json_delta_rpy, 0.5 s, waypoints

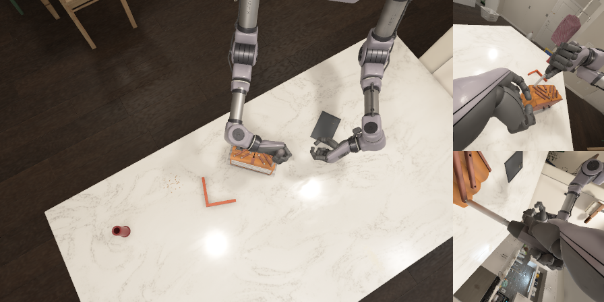R 571 -6 258, 74 61 -27, -65 75 -9, 0, tips 65 96 78, 20 32 76, 5 29 63, -10 28 59, -27 39 71. L 444 101 202, -37 -82 -44, -93 30 22, 1, tips 16 -35 108, 22 -58 110, 5 -44 74, -11 -40 66, -27 -38 59. Base. Camera 864 -172 1358, -28 -5 -96, -16 99 0

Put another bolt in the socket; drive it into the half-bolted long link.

{"right": {"position": {"x": 0.0, "y": 0.0, "z": -4.0}, "rotation": {"roll": 0.5, "pitch": -0.6, "yaw": -0.1}, "thumb": {"thumb_x": 0.2, "thumb_y": -1.1, "thumb_z": 1.8}, "index": {"index_x": 0.0, "index_y": 0.2, "index_z": -5.6}, "middle": {"middle_x": 0.0, "middle_y": 1.8, "middle_z": -4.0}, "ring": {"ring_x": 0.0, "ring_y": 1.4, "ring_z": -3.6}, "little": {"little_x": 0.0, "little_y": 0.2, "little_z": -1.9}}, "left": {"position": {"x": -0.6, "y": 0.0, "z": -0.1}, "thumb": {"thumb_x": 0.2, "thumb_y": -0.4, "thumb_z": 0.0}, "index": {"index_x": -0.2, "index_y": -0.2, "index_z": 0.1}, "middle": {"middle_x": 0.0, "middle_y": -0.2, "middle_z": -1.4}, "ring": {"ring_x": -0.2, "ring_y": 0.1, "ring_z": -0.4}, "little": {"little_x": -0.3, "little_y": 0.0, "little_z": -0.8}}, "base": {"forward": 0.0, "left": 0.5, "turn_left": 0.0}}
